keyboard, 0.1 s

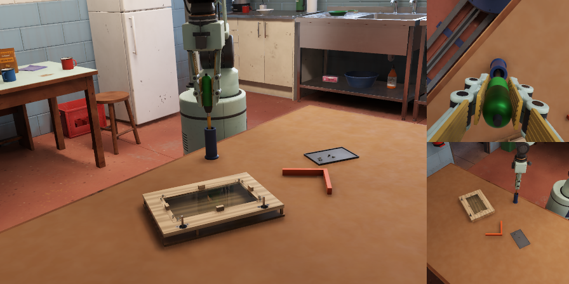R -37 369 1394, 0 100 0, 99 0 -16, 31. Base. Camera 574, -2 35 94, 100 5 0

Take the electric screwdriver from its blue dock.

> d1 r16 s3 x11
